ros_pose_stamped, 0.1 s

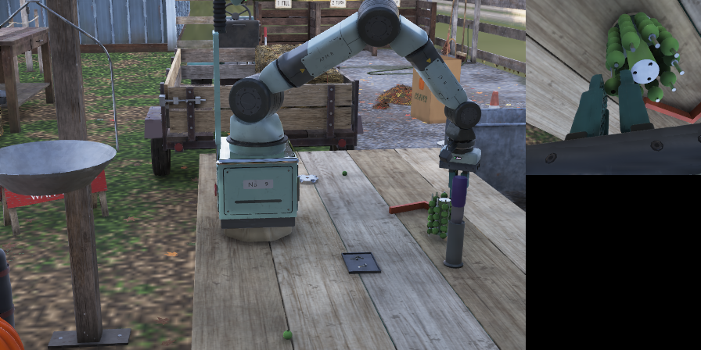R 526 -113 128, 5 8 -100, -83 55 0, 16. Camera -119 -1804 694, 7 96 -28, 100 -8 0
pose: {position: {x: 0.5264, y: -0.1131, z: 0.1283}, orientation: {x: -0.473, y: 0.880, z: 0.023, w: 0.043}}
gripper: {position: 0.0165}

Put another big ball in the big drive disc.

pose: {position: {x: 0.5270, y: -0.1124, z: 0.1284}, orientation: {x: -0.470, y: 0.883, z: 0.006, w: 0.008}}
gripper: {position: 0.0002}
